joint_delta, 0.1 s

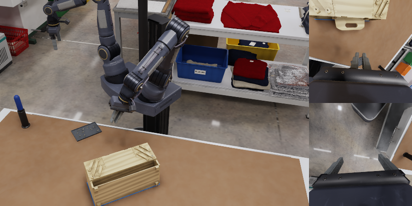R joints 81 -11 28 102 -7 72 -7, 234 -487 312, 0 0 -100, 71 71 0, 110. L joints 20 6 12 115 -5 37 -129, 443 250 246, 36 -25 -90, 78 -45 44, 10. Torso joints 507. Base. Camera 1134 1082 1186, -60 -51 -62, -66 75 2

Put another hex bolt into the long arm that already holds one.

R500500500500500500500501 L391524502557308412691500 B500500500
